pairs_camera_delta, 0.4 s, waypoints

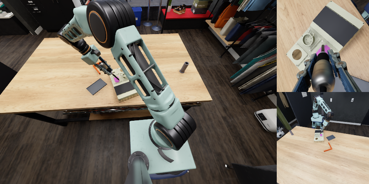R -212 -153 664, 43 42 80, -16 91 -39, 30. Base. Camera 1427, 0 -50 -87

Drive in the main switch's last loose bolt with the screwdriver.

position x=+1 y=-17 z=-4 rotation rx=-0.7 ry=-9.0 rz=+5.2 grip=-11 | base forward=+0 left=+0 turn_left=+0.0
